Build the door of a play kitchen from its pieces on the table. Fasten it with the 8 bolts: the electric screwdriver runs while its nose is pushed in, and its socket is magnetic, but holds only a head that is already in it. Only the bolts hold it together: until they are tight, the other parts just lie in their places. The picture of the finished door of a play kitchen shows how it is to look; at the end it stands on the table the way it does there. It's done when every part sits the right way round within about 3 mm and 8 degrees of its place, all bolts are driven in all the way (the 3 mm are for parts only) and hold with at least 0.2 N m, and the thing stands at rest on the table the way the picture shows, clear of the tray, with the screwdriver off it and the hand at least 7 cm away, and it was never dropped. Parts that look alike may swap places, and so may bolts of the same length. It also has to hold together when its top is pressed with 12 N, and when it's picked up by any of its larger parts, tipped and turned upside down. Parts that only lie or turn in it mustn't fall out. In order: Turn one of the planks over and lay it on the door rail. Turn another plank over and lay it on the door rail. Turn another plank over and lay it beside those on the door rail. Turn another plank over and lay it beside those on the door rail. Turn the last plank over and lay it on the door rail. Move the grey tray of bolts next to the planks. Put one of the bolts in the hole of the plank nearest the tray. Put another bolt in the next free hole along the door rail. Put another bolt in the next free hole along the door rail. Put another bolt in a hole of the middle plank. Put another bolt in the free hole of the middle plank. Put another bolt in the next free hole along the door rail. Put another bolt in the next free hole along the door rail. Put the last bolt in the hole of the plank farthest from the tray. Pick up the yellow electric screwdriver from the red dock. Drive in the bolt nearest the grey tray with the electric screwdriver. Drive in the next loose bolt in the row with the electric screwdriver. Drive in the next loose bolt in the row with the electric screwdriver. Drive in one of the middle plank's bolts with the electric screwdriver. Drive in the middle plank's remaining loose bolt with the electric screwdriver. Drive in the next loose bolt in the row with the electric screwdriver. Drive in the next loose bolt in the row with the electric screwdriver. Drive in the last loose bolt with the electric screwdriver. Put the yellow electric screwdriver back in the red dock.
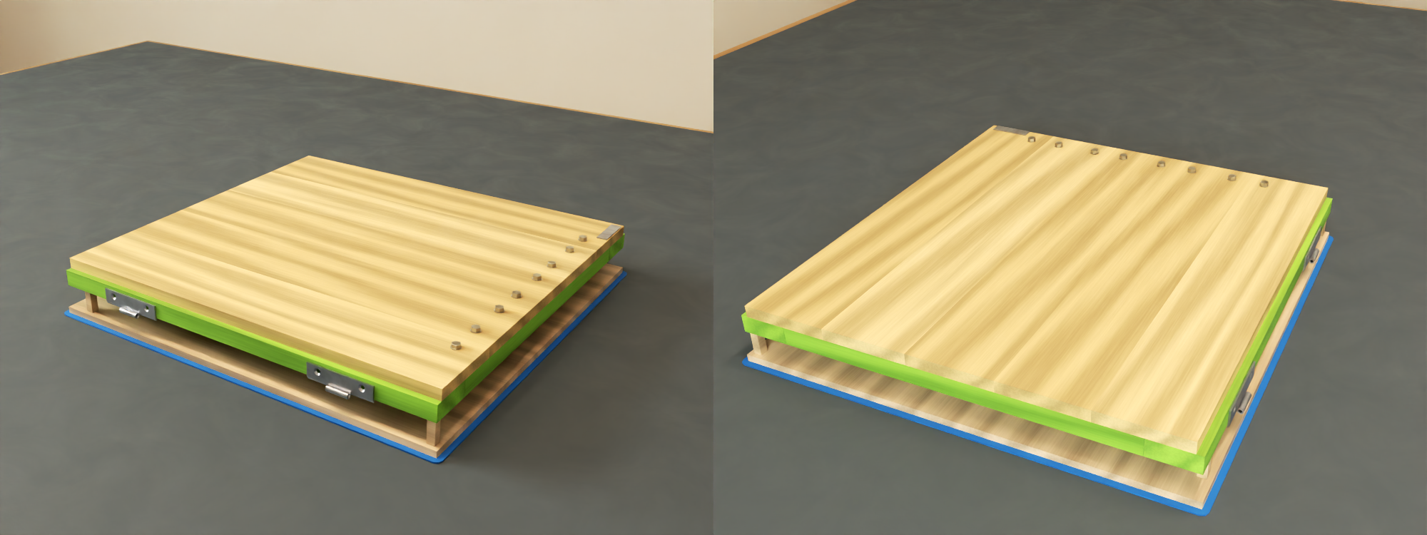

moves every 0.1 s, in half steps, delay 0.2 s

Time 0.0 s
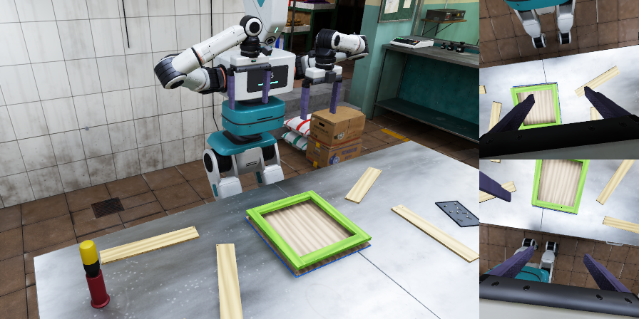C528 R511605551501600499414500449128e447572533 L575614554500600500586500551128e618564612

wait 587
R501504504504500499500
R503508512508502499500
R503510518514504499500
R505514524518506497500
R507516529524508495500
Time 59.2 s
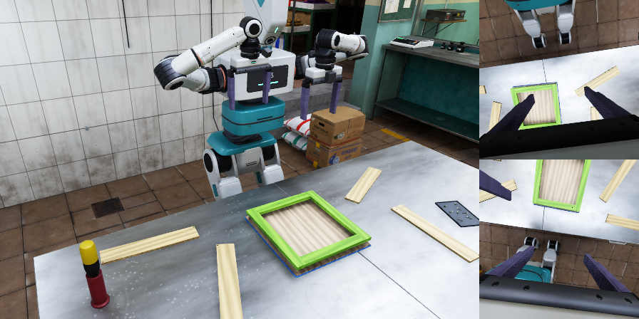C528 R511606553501600503414503450128e446573533 L575614554500600500586500551128e618564612

R510516537530510495500
R511514543535512495500
R511512549540516497500
R513506555544518498500e485542495
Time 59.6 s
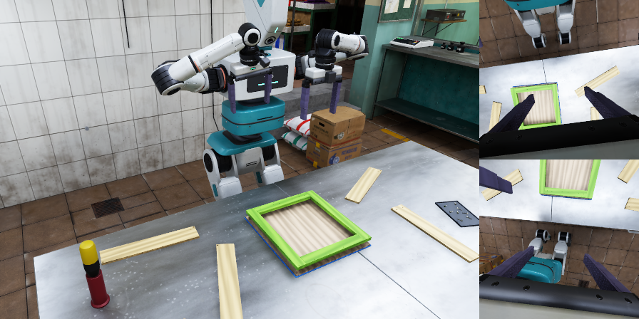C528 R513610561506596526410517459128e443579532 L575614554500600500586500551128e618564612

R516498556549520498500
R518490555556524500500
R521480554560528500500
R524470549563532503500e471550507
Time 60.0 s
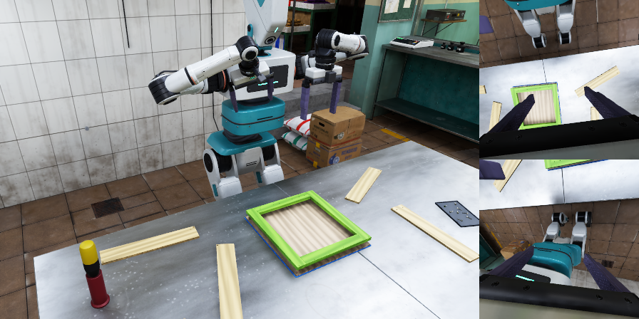C528 R517610573514581557406529483128e439588532 L575614554500600500586500551128e618564612

R526460539568534508500 Le500500500
R531450524573538512500
R536442505577540515500
R539438485580542518500e458540525
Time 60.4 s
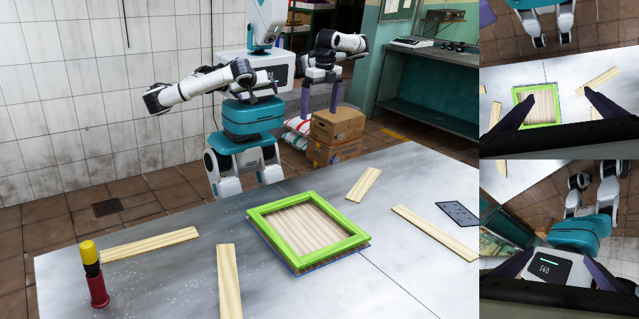C528 R522602582530545584405523522128e432598534 L575615554500600500586500551128e618564612

R543444462584544523500
R545452435588546528500
R543464408590546531500e454528535
R541484385592546532500
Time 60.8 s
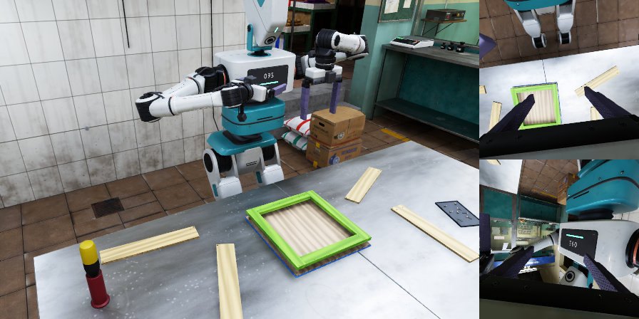C528 R532589574556497583418481555128e423606540 L575614553500600500586500551128e618564612

R535510366596546535500
R525542350599546538500
R512574340600548542500e457498545
R507592334595552540500
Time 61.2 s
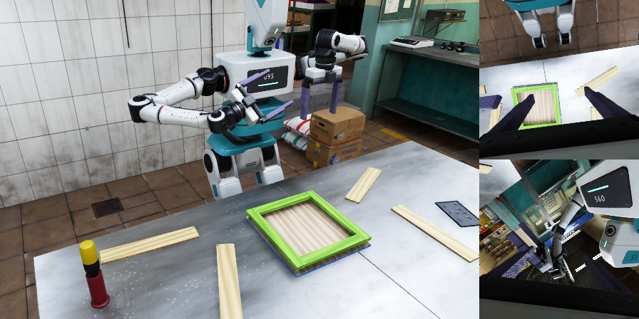C528 R539591546584469544450424542128e414608548 L575614554500600500586500551128e618565612

R515578341573554532500
R524548366546550525500
R526534386533544524500e512500487
R520538404528538528500
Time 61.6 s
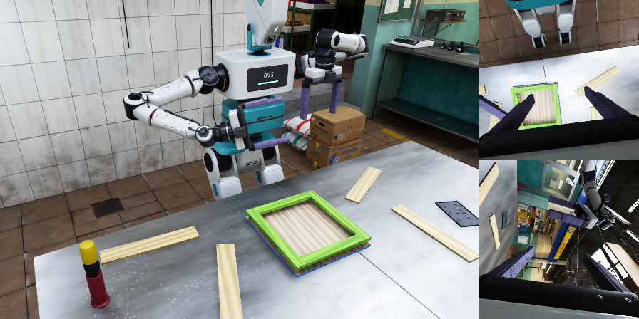C528 R542607512598480493480402504128e411609552 L575614553500600500586500551128e618564612

R514546421530534531500
R507554437530530533500e516498481
R501560454533524534500
R494566468539522534500
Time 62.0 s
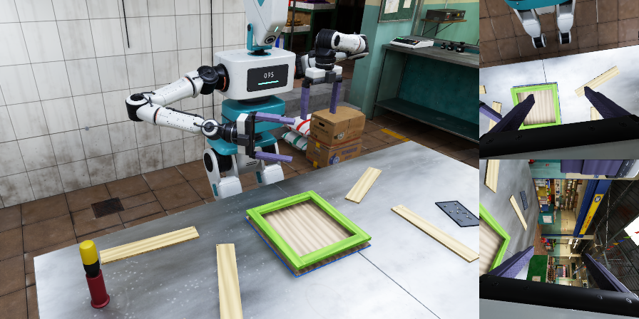C528 R545617494594507466501402483128e414608548 L575615554500600500586500551128e618564612

R478568472549524530500
R461568472562532525500
R450560477566538521500e515480488
R443554486566542519500
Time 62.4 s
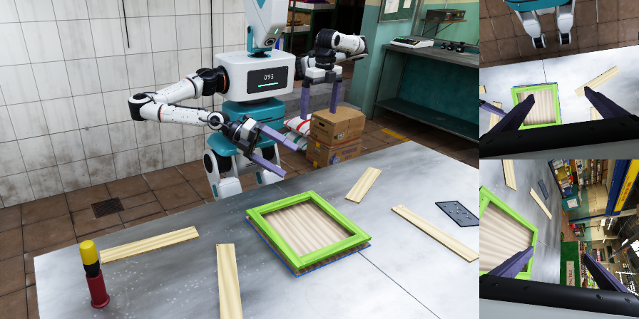C528 R541632488581542459515417446128e417606545 L575614554500600500586500551128e618565612

R439548498563544518500e513476489
R435542504561548519500 Le498508501
R430530508557552518500e511476489
R428522513553554515500 Le498504501
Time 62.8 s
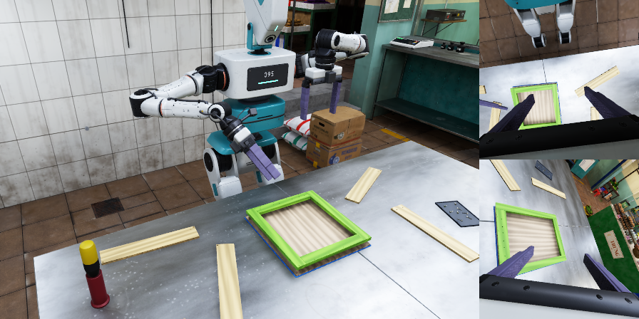C528 R528642486560571463499454411128e420602543 L575615553500600499586500551128e618564612

R429510517547554516500e508470493
R432510523543552517500 Le498506501
R434498524539550517500e509470494
R436498528535548518500 Le498506501
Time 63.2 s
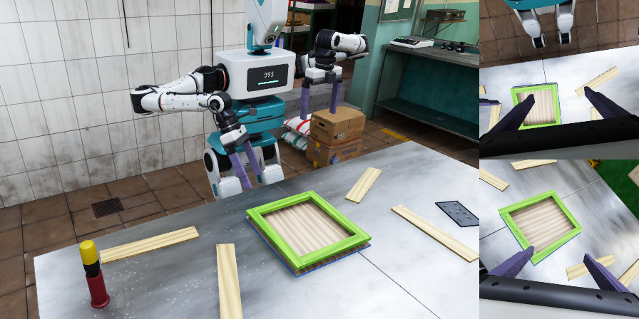C528 R512645490537589473464487408128e421598541 L575614553500600499586500551128e619563612

R441486525529544519500e507470495
R446488528526540518500 Le498506501
R452482525521536515500e506474498
R455486527519532516500 Le497508499
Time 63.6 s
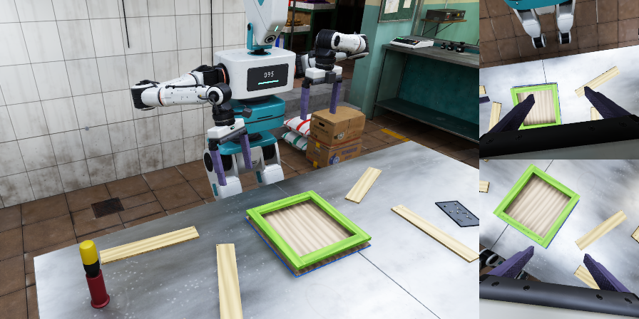C528 R499644496519597485435501424128e422593540 L575614553500600499586500551128e619563612

R461480522514530514500e504478500
R467486520513524512500
R474484515511520511500
R478490515508516510500
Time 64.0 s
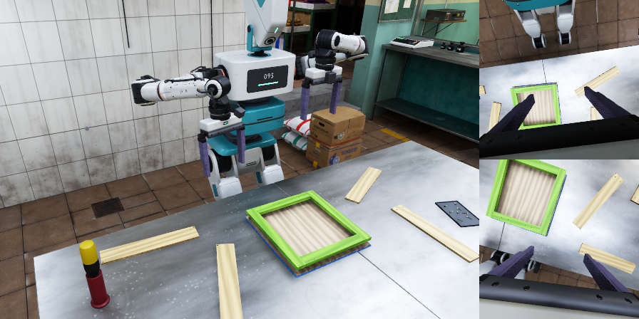C528 R490640501506600494420501440128e423590541 L575615554500600500586500551128e618565612

R485492510505512507500
R490494506503506503500
R494496502503502501500
hold
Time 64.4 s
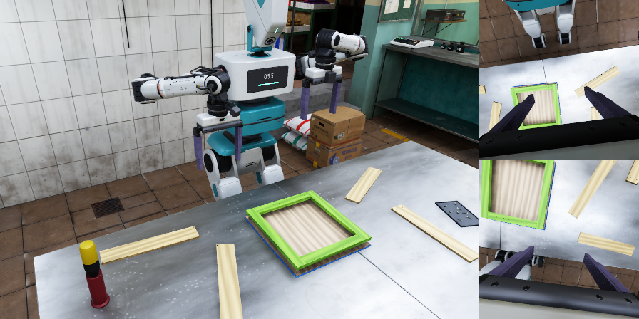C528 R487638503501600498414500448128e423589541 L575614554500600500586500551128e618565612

hold
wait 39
B500500501
R504500500 L503500501 B500500505
R512500497500498500500 L509500505500498500500 B501500512
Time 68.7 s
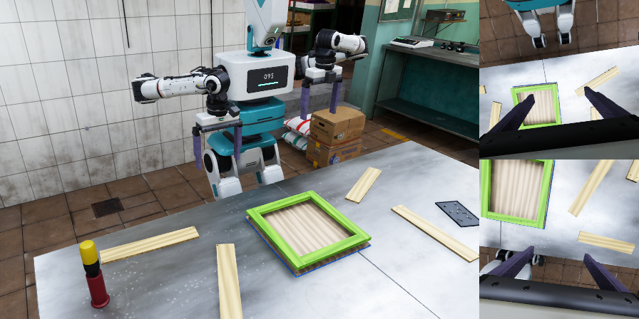C528 R486638503501600499414500448128e423589540 L575614554500600500586500551128e618565612

R522500496500496500500 L514500509500496500500 B501500519
R530500495500494500500 L518500512500494500500 B501500526
R531500496500494500500 L519500514500494500500 B502500532
R530500499500494500500 L519500516500494500500 B503500539
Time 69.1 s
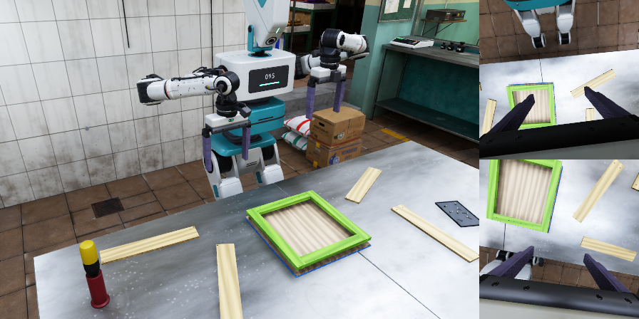C528 R498638501501600499419500442128e433588534 L583614559501600500581500558128e622565620

R530500499500494500500 L517500515500494500500 B503500545
R528500500498494501500e522488491 L517500515500494500500 B502500550
R524500501498494501500 L512500515500494500500 B503500555
R522500502500496500500 L512500515 B503500560
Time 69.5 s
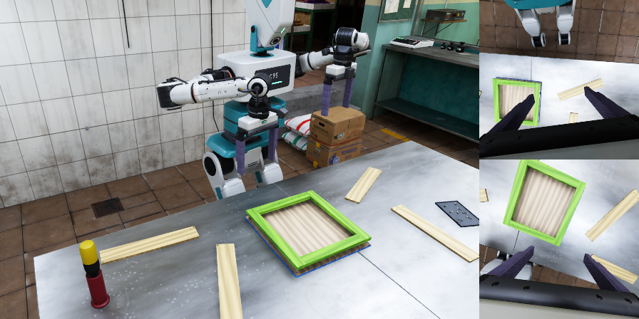C528 R525638500501600499431500428128e454587521 L598614571501600499570500572128e628565638

R525502503500496500500 L512502515501496502500 B504501564
R524500506500496500500 L510500515501496502500 B504501569
R520498507499496498500 L508500514500496500500 B504500573
R517500504499496498500 L504500511502496499500 B504500576
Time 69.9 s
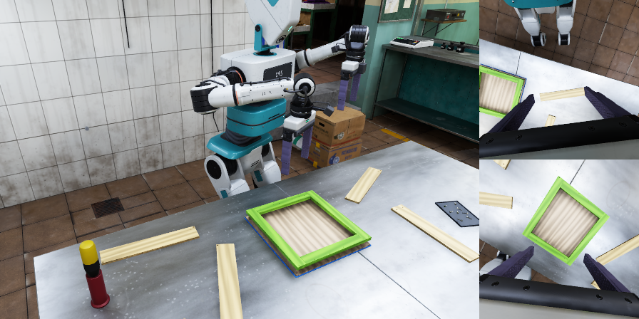C528 R559638505501600499449500414128e486586510 L613615591500600499552500586128e630565663

R512500504 L502498510502496499500 B504500578
R513500506500498500500 L504500509 B504500580
R509498507500498500500 L504500509500498500500 B505500582
R507500506500498500500 L501500508 B505501583
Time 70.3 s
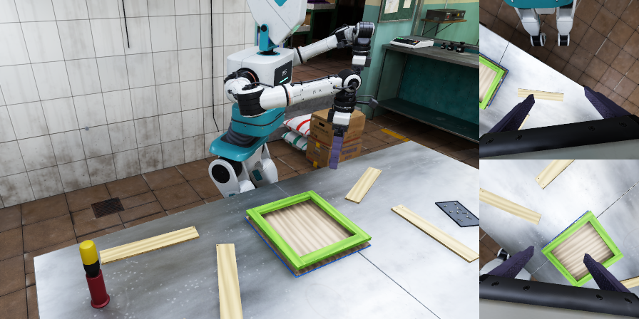C528 R595638520501600500473500404128e522586506 L625615618500600500527500596128e623565690

R506500504 L500500506500498500500 B505501584
R504500505 L500500506 B505500584
R501500502499498498500 L501498502 B504500583
R499500496 B504500582
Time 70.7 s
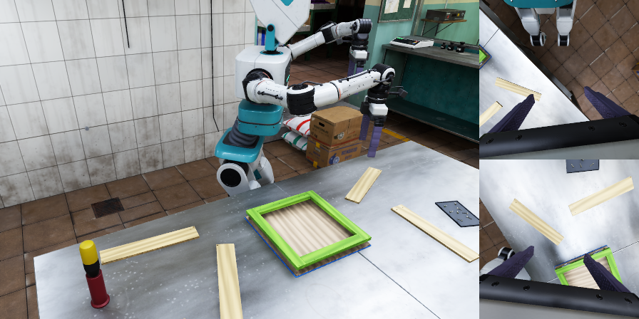C528 R626638545501600500499500400128e560585512 L629615647500600500500500600128e609565716

L499500496 B504501580
R496498495500502500500 L500500496500502500500 B505500578
R495500493 L502500493 B505500575
R496500489500502500500 L503500490500502500500 B504500572
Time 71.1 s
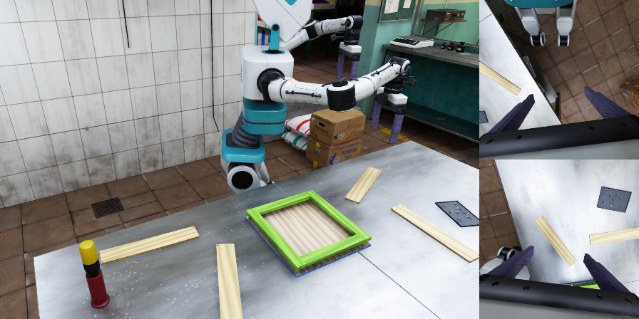C528 R648638573501600500524500403128e591586526 L627614673500600500477500597128e590565736

R495500487500504500500 L503500490 B503501568
R493500488 L503500492500502500500 B503500564
R492500486499504498500 L505500490500504500500 B504500560
R495500481 L507500484502506499500 B503500555
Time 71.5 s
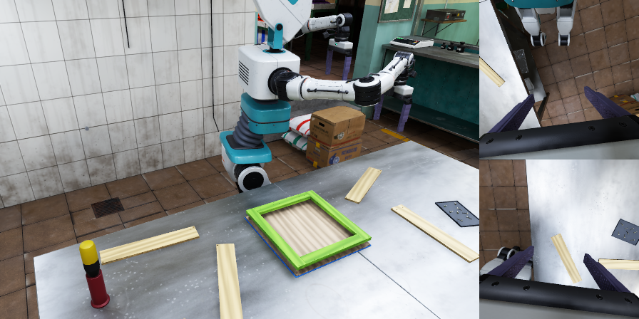C528 R660638599501600500542500409128e614586541 L620614693500600500458500591128e571565747

R496500480500504500500 L509500484 B503500549
R495500476500506500500 L509498484500504500500 B502500543
R494500474500506500500 L510500483500506500500 B502500538
R494500474500504500500 L511500485500506500500 B502500532
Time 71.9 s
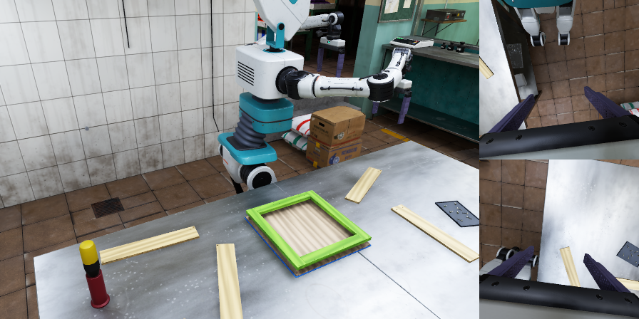C528 R666638616501600500552499415128e628587553 L614614705501600500448500585128e558565751

R496500474500504500500 L510500483500506500500 B502500525
R497500471500506500500 L512500482500506500500 B501500518
R495500470500506500500 L513500480500506500500 B500500511
R495500470500506500500 L513500480500506500500
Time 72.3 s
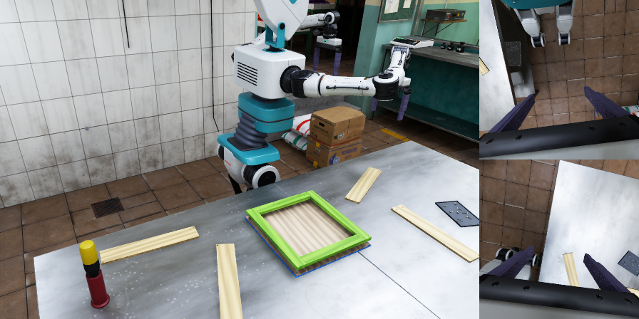C528 R667638622502600500556499417128e633588558 L612614709500600500445500583128e553565751

R495500472500506500500 L512500482500504500500 B494500501
R498500477 L510500487500504500500 B482500500
R496498484500502500500 L505498491e503494490 B467500500
R494496490502502499500 L499496492 B454500499
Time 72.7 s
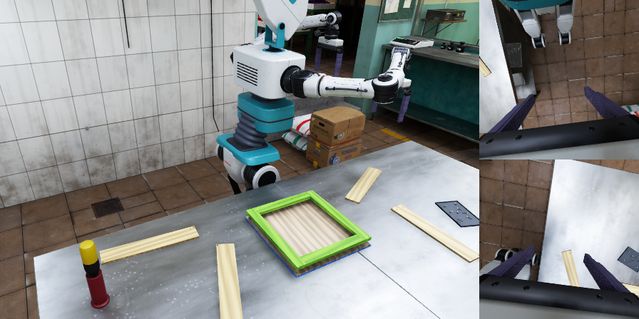C528 R664639616501600500553499415128e628589552 L612615704500600500447500585128e553565746

B446500499
B441500499
B440500500
B443500500
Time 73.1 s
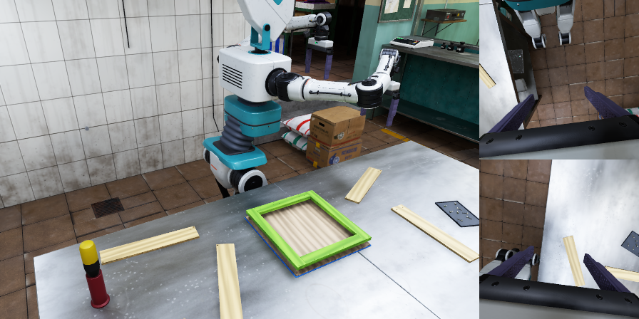C528 R647638604502600501552500415128e613589543 L596614693500600500448500585128e540564737

B450500500
B460500499
B472500499
B486500500
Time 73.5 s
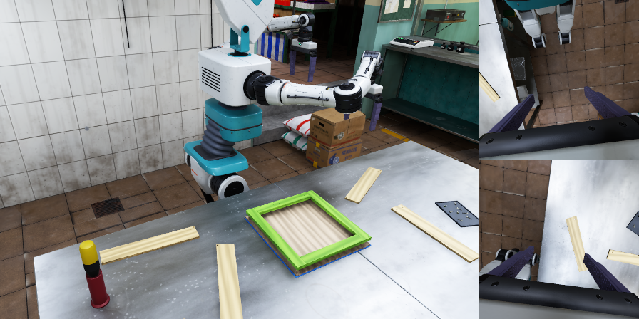C528 R626638592502600501552500415128e592589529 L575614680501600500448500585128e518564724

hold
hold
hold
hold
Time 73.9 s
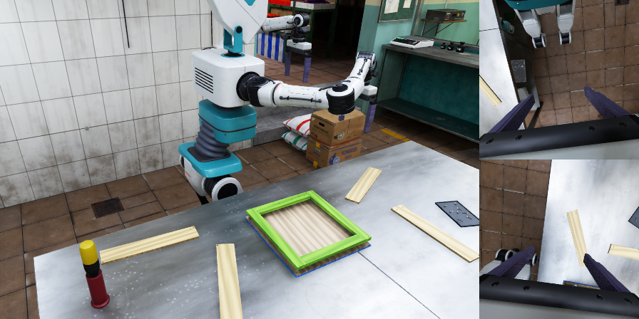C528 R622638589502600501552500415128e585589525 L571614678501600500448500585128e511564720

hold
hold
hold
hold
hold
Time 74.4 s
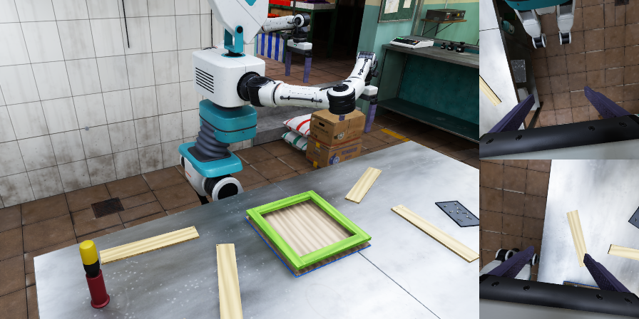C528 R622638589502600501552500415128e586589526 L571614678500600500448500585128e512564720

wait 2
L500504496498500501500
L500516485490502502500
L502532467480502504500
L502544450470502505500e508536514
L499554432460502507500
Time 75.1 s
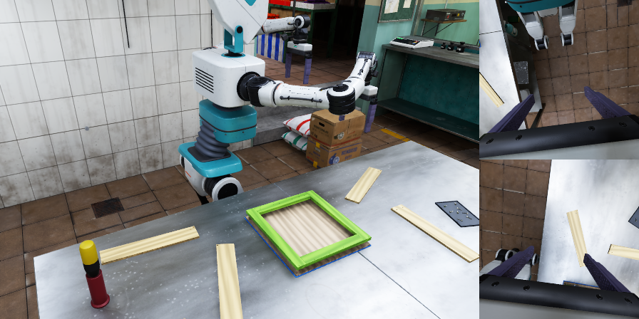C528 R622638589502600501552500415128e585589525 L571618674499600493448506585128e513567721

L495558416452500508500e507560523
L494556403444494511500
L493548395437490514500e502582523
L496538392431484516500
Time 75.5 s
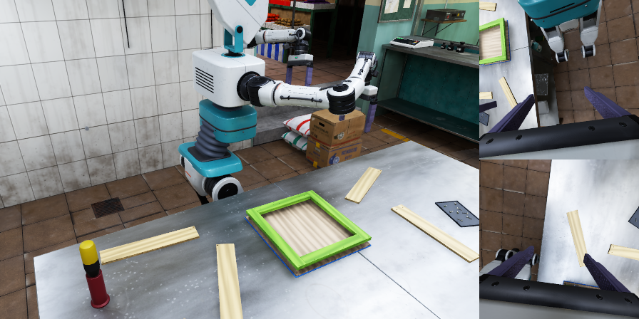C528 R622638589502600501552500415128e585589525 L570630656493591459447531579128e514580725

L502524396429476517500e491600521
L507512405429470522500e481600518
L516506421430464525500
L526506440434458528500e468604511
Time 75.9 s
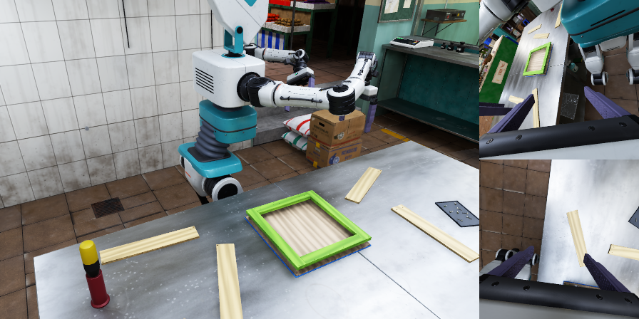C528 R622638589502600501552500415128e585589525 L570637634493557418430555545128e513601730

L536512460440454532500
L541520479447454536500e460592501
L540528493455454537500
L538542504463456536500e455574496
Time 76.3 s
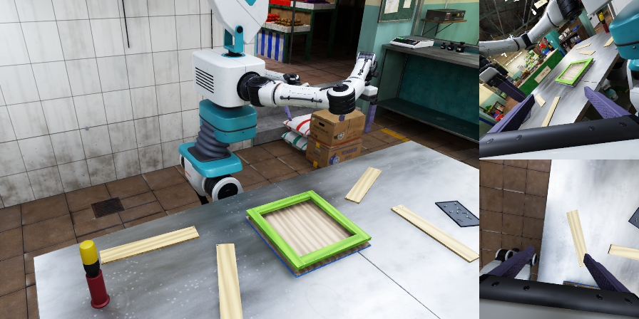C528 R622638589502600501552500415128e585589525 L576638624511520403412548500128e508618731

L532550511469460536500
L526554516476466533500
L517548515481472529500e467540492
L511542513487478522500
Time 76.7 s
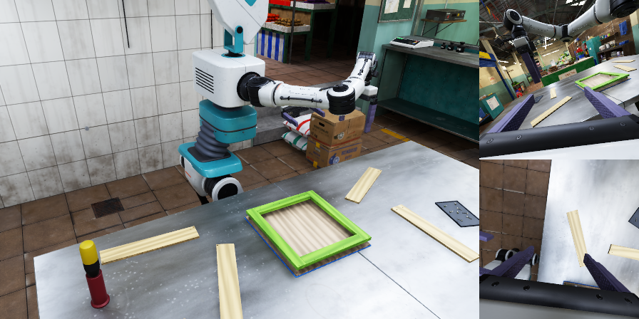C528 R622638589502600501552500415128e585589525 L584649625541501409410515459128e496638729

L506532510493486516500
L502518506497494508500
L503506501499498503500
hold
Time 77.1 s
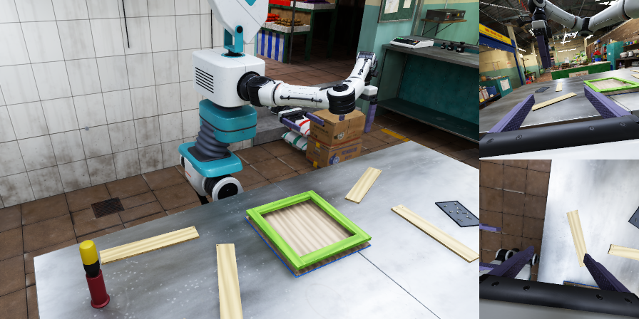C528 R622638589502600501552500415128e585589525 L586656627551501414414500449128e492642728

L499498498
hold
hold
hold
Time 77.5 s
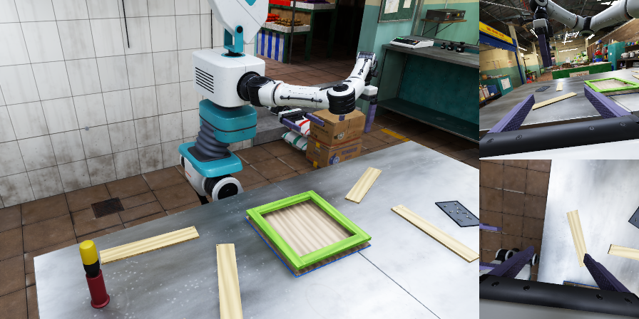C528 R622638589502600501552500415128e585589525 L586656627552501414414500448128e492642728

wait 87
R501500497
R503500497500498500460
R509512490500494500460
R514532481500488500460
R517552472500484500500
R519566467500482500477
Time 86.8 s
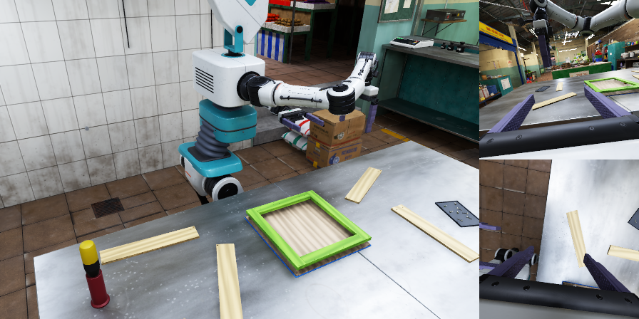C528 R623640587502600501555500417117e585590524 L586656627552501414414500448128e492642728

R523574465500482500500
R525576464500482500500
R524574463499482498500
R524572463499482498500
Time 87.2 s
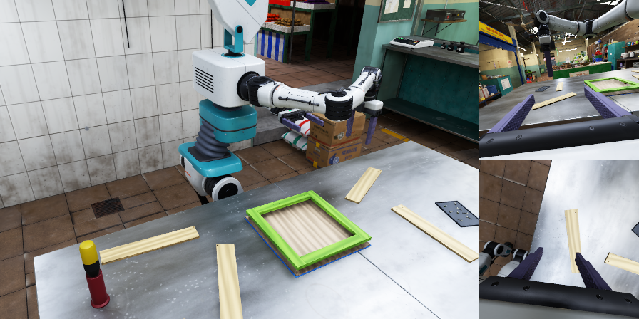C528 R628655580501600501566500425083e582595520 L586656627552501414414500448128e492642728

R525572464500482500500
R525574466500482500500
R524574467499482498500
R519568473499484498500
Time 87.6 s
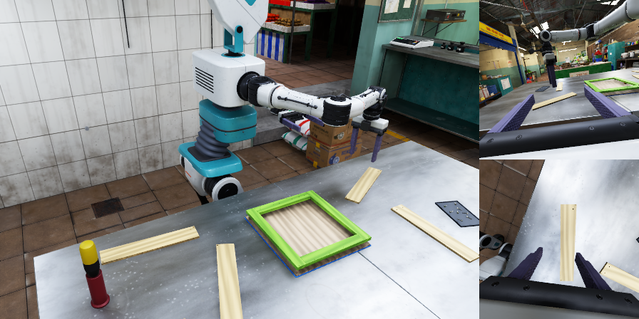C528 R633671572500600501576500435083e581599519 L586656627552501414414500448128e492642728

R512552482501490497500
R507534491
R502516495500498500500
R500506500
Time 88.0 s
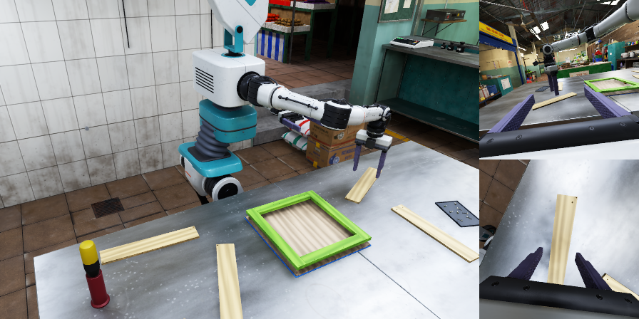C528 R637684567501600501582500443083e581601519 L586656627552501414414500448128e492642728

hold
hold
hold
hold
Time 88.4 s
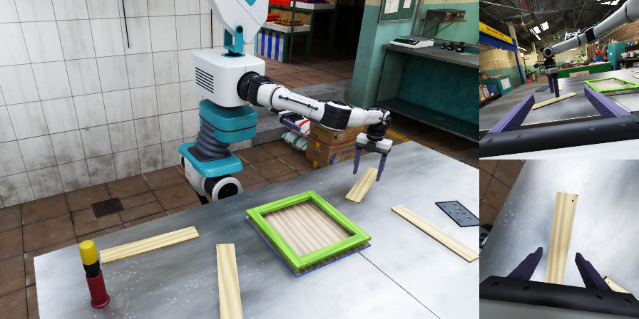C528 R637686567501600501582500443083e581601519 L586656627552501414414500448128e492642728

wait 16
R500502500500500500484
R500508500
R500518500e503496501
R500530500
R500534500502500499500
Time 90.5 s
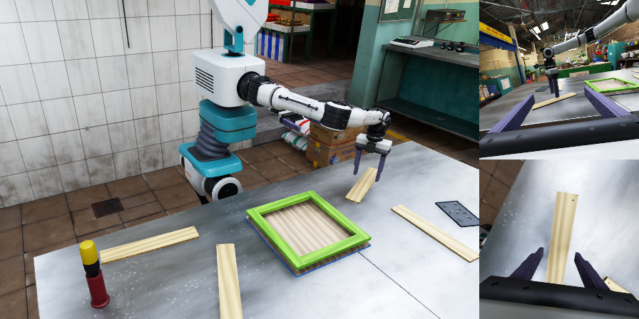C528 R637688567501600501582500443067e582601520 L586656627552501414414500448128e492642728

R498534501
R500526500
R501516502
R500510500
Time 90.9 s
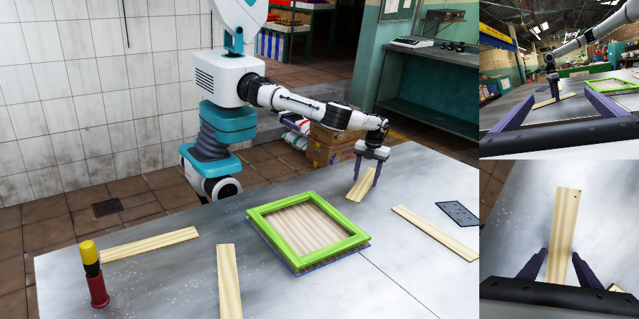C528 R637695567501600502582500443067e582603521 L586656627552501414414500448128e492642728

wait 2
R500500500500500500460
R500500500500500500460
R500500500500500500460
hold
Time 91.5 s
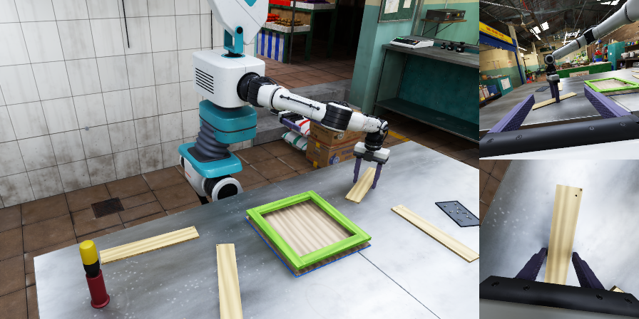C528 R637696567501600502582500443067e582603521 L586656627552501414414500448128e492642728

R500500500500500500460
R500500500500500500490
R500498500500500500490
R500494500500500500490
R500484500
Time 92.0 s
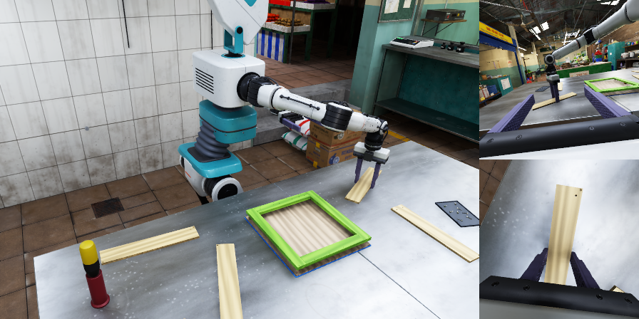C528 R637696567501600502582500443056e582603521 L586656627552501414414500448128e492642728

R498468501500498500500
R497454503500494500500
R491452506500486500500
R487456510500478500500
